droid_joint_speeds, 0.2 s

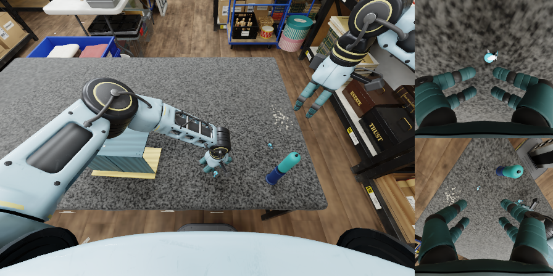R joints 89 64 -76 107 -86 103 88, 452 -291 1099, 0 0 -100, -71 71 0, 56, tips 18 -36 131, 19 36 131, -19 36 131, -19 -36 131. L joints 84 -4 -129 80 -94 52 -156, 396 -32 785, 5 3 -100, -42 91 0, 23, tips 19 20 109, 19 -19 109, -19 -20 109, -19 20 109. Torso joints 758. Base. Head 0 58. Camera 123 -2 1444, 53 0 -85, 0 -100 0

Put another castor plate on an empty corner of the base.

[0.00, 0.00, 0.00, 0.00, 0.00, 0.00, 0.00, 0.50, 0.000, 0.000, 0.000, 0.000, 0.000, 0.000, 0.000, 0.000, 0.000, 0.000, 0.000, 0.000, -0.07, -0.05, -0.02, -0.02, -0.04, -0.06, -0.14, 0.80, 0.000, 0.000, 0.000, 0.000, 0.000, 0.000, 0.000, 0.000, 0.000, 0.000, 0.000, 0.000, 0.000, 0.000, 0.000, 0.00, 0.00, 0.00]
